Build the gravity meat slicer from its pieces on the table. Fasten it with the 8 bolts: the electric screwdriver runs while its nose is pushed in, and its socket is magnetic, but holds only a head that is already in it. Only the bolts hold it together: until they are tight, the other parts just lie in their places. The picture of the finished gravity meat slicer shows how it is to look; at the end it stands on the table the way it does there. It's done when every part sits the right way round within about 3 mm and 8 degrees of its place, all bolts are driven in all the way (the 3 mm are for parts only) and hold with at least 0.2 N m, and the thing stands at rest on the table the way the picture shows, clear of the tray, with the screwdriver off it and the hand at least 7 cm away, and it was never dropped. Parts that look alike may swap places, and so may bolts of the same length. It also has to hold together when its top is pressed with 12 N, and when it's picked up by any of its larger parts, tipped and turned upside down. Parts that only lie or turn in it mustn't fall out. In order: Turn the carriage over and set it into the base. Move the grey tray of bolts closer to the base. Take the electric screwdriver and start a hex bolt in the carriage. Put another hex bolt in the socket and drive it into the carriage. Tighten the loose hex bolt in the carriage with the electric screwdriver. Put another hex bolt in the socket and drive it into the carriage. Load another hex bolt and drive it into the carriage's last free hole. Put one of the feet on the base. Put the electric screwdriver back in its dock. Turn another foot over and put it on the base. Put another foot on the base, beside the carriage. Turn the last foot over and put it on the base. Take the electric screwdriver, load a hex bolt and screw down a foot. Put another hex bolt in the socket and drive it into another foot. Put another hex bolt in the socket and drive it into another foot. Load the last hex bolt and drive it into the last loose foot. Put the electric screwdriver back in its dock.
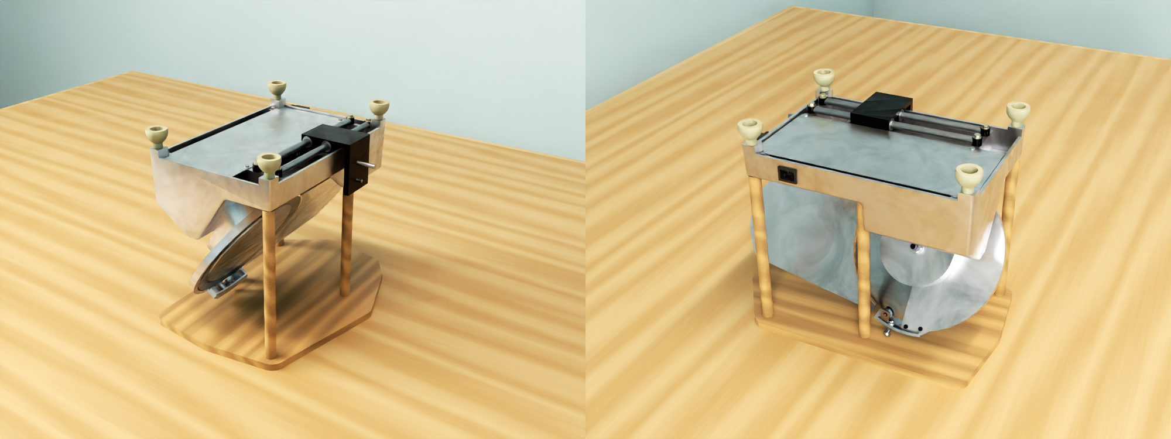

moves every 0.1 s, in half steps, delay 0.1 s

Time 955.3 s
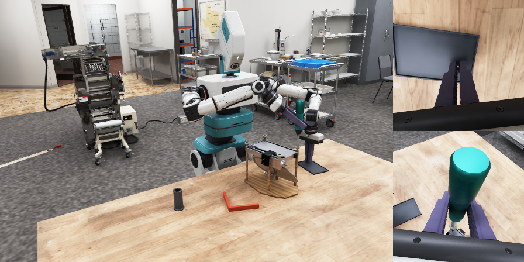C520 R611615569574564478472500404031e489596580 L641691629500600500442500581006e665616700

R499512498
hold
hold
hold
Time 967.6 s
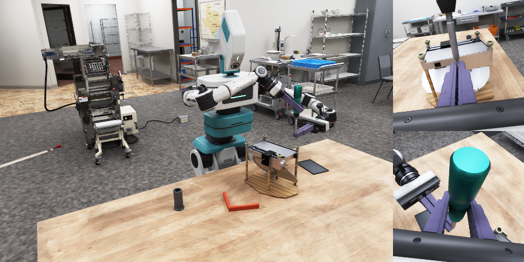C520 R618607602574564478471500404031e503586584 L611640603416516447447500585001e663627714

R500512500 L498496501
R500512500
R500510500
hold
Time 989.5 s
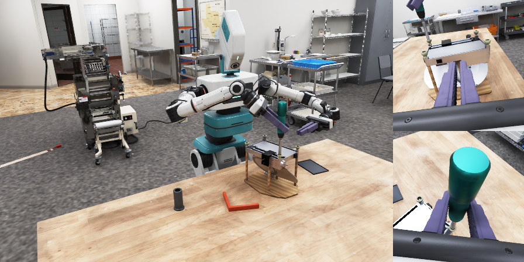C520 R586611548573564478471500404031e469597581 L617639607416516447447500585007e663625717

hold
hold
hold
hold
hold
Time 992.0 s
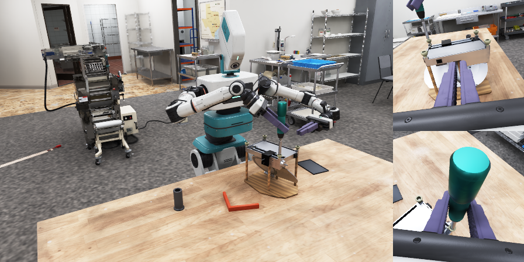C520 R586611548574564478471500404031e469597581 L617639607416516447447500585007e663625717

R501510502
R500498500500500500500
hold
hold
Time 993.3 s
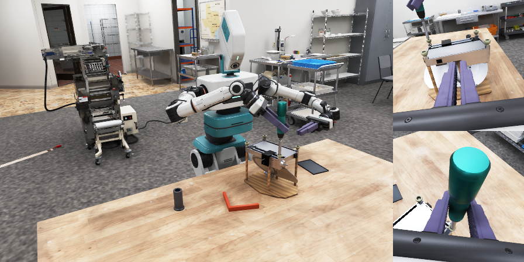C520 R586611548573564477471500404031e469597581 L617639607416516447447500585007e663625717

hold
hold
hold
hold
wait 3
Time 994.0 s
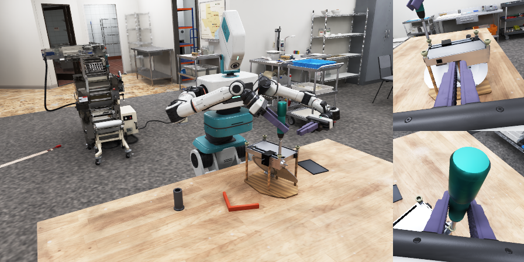C520 R586611548574564477471500404031e469597581 L617639607416516447447500585007e663625717

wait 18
R500498500502500499500
hold
R500496500
hold
hold
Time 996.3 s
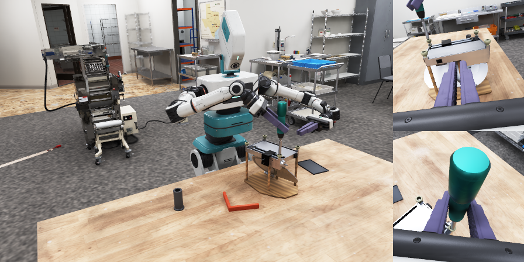C520 R586611548574564478471500404031e469597581 L617639607416516447447500585007e663625717

R498498501
R498500501
R500504500
R501504502
R501508502
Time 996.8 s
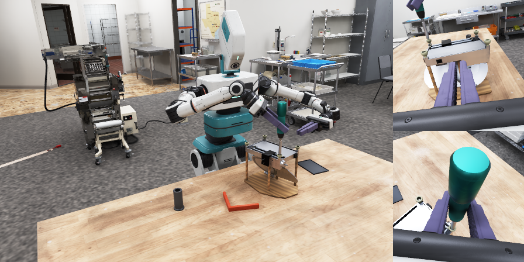C520 R586611548574564478471500404031e469597581 L617639607416516447447500585007e663625717

R501510502
R499498498
hold
hold
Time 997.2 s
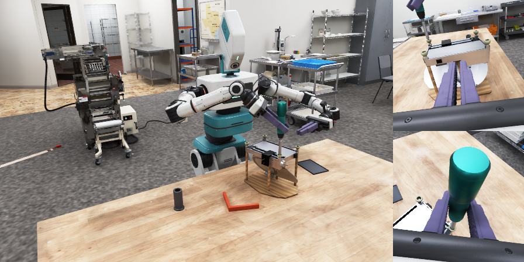C520 R586611548574564478471500404031e469597581 L617639607416516447447500585007e663625717

hold
hold
hold
hold
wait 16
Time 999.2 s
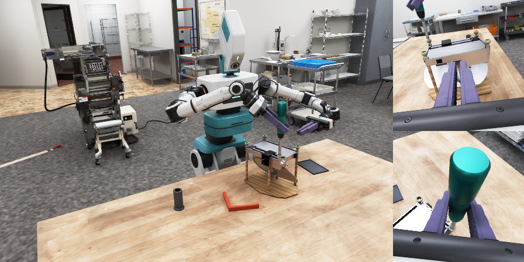C520 R586611548574564478471501404031e469597581 L617639607416516447447500585007e663625717

hold
hold
hold
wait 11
R501498502
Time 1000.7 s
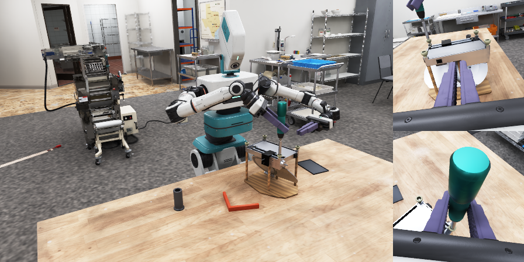C520 R586611548574564478471501404031e469597581 L617639607416516447447500585007e663625717

hold
R500496500
R500496500
hold
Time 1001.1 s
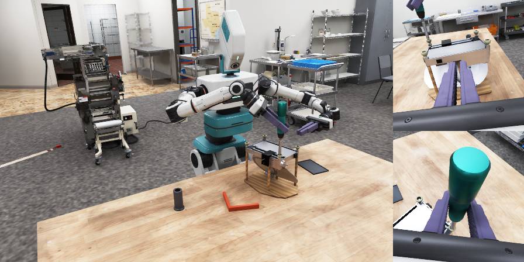C520 R586611548574564478471500404031e469597581 L617639607416516447447500585007e663625717

R500500500
R500502500
R498504501
R499506503
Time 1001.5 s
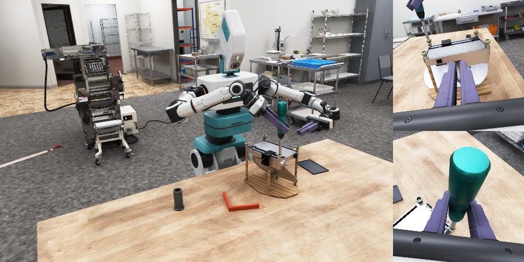C520 R586611548574564478471500404031e469598581 L617639607416516447447500585007e663625717

R502508503
R500498500
hold
hold
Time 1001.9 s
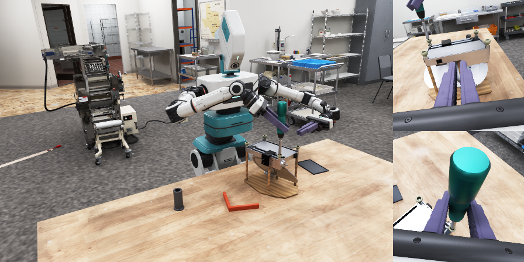C520 R586611548574564478471500404031e469597581 L617639607416516447447500585007e663625717

hold
hold
hold
hold
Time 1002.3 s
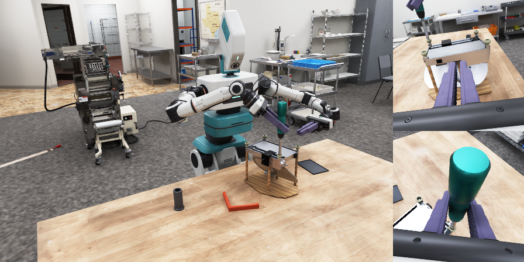C520 R586611548574564478471500404031e469597581 L617639607416516447447500585007e663625717

hold
hold
hold
hold
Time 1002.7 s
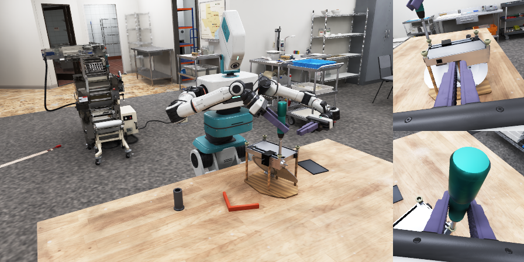C520 R586611548574564478471500404031e469597581 L617639607416516447447500585007e663625717

hold
hold
hold
hold
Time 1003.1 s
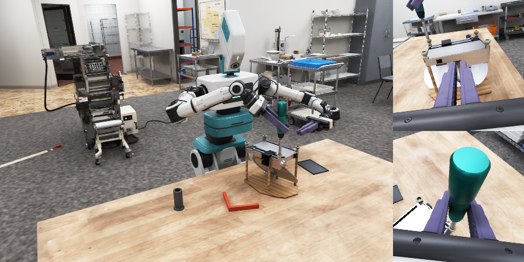C520 R586611548574564478471500404031e469597581 L617639607416516447447500585007e663625717

hold
hold
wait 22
R498496501
hold
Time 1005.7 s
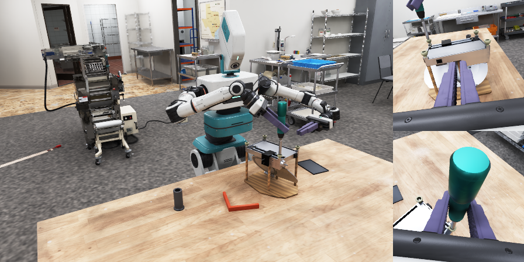C520 R586611548574564478471500404031e469597581 L617639607416516447447500585007e663625717

hold
R498500501
R499502503
R499504503
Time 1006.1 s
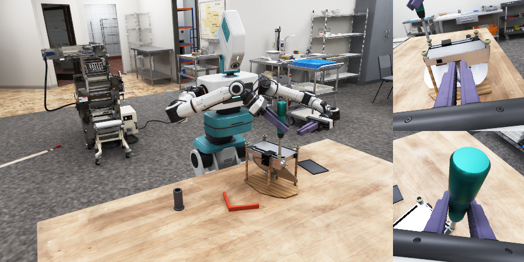C520 R586611548574564478471500404031e469597581 L617639607416516447447500585007e663625717

R501506502
R501508502
R500498500500500500500
hold
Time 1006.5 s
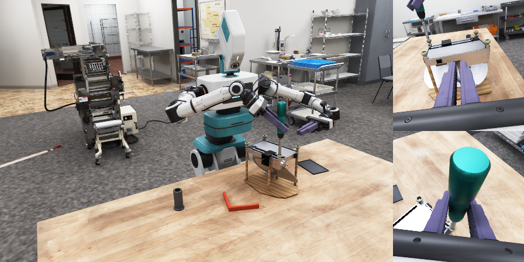C520 R586611548574564477471500404031e469598581 L617639607416516447447500585007e663625717

hold
hold
hold
hold
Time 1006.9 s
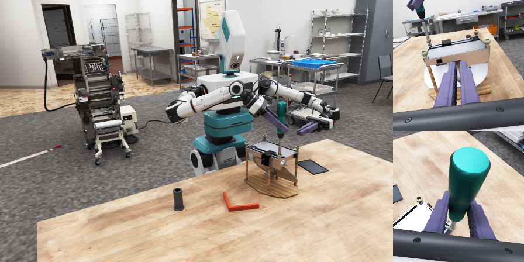C520 R586611548574564478471500404031e469598581 L617639607416516447447500585007e663625717

hold
hold
hold
hold
hold
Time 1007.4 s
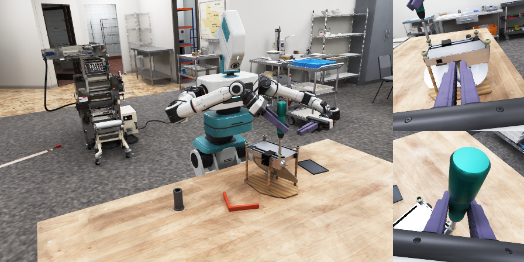C520 R586611548574564478471500404031e469598581 L617639607416516447447500585007e663625717

hold
hold
hold
hold
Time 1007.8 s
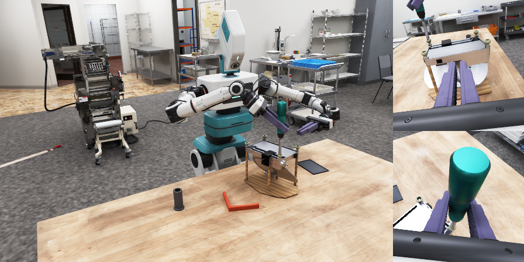C520 R586611548574564478471500404031e469598581 L617639607416516447447500585007e663625717

hold
hold
hold
hold
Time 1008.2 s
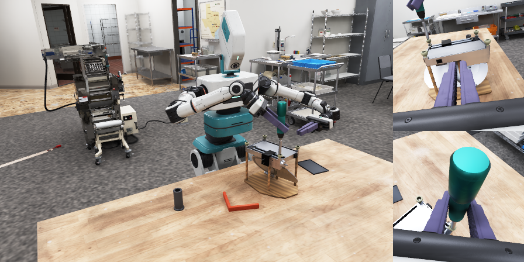C520 R586611548574564478471500404031e469598581 L617639607416516447447500585007e663625717

hold
hold
hold
hold
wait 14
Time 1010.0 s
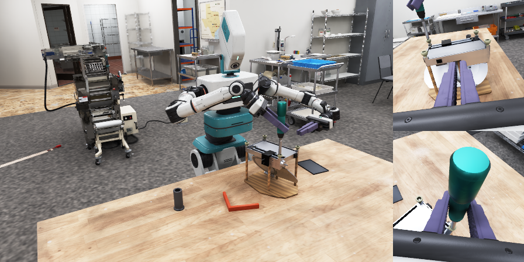C520 R586611548574564478471500404031e469598581 L617639607416516447447500585007e663625717

hold
R500498500
R502496499
R503494501
hold
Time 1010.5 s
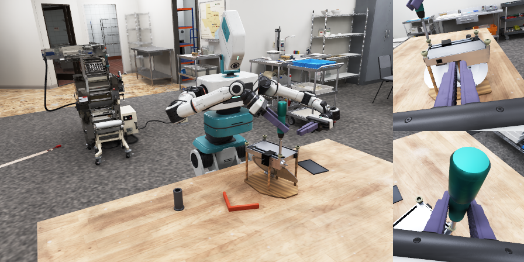C520 R586611548574564478471500404031e469598581 L617639607416516447447500585007e663625717

R500498500
R500500500
R500504500
R498506501
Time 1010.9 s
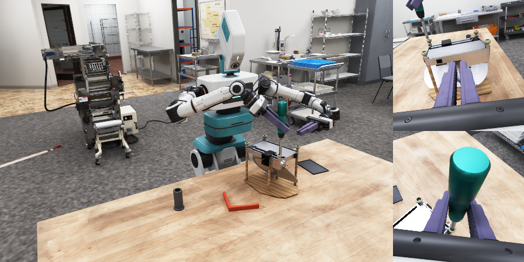C520 R586611548574564478471500404031e469597581 L617639607416516447447500585007e663625717

R497506502
R497508502
R500498500
hold
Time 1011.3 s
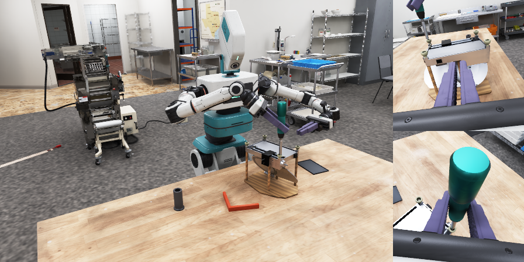C520 R586611548574563477471499404031e469598581 L617639607416516447447500585007e663625717

R500500500
hold
hold
hold
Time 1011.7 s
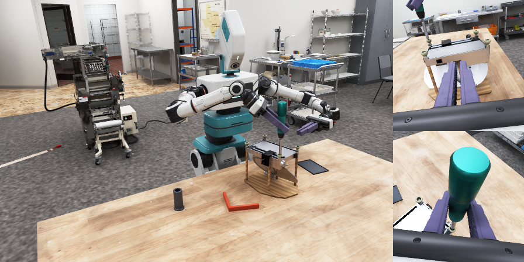C520 R586611548574563477471500404031e469598581 L617639607416516447447500585007e663625717

hold
hold
hold
hold
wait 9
